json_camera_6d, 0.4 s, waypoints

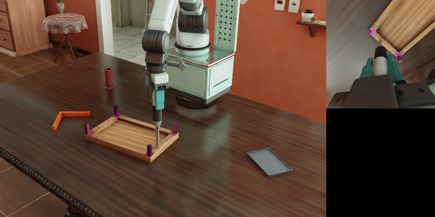R -20 -18 1370, 1 89 46, -35 -43 83, 32. Camera 815, 0 -89 -46
{"arm": {"position": [-0.020, -0.018, 1.370], "rotation": [-0.935, 0.174, -0.309, -0.354, -0.425, 0.833], "gripper": 0.032}}

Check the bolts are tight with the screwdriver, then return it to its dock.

{"arm": {"position": [-0.020, -0.020, 1.371], "rotation": [-0.935, 0.174, -0.309, -0.354, -0.425, 0.833], "gripper": 0.000}}
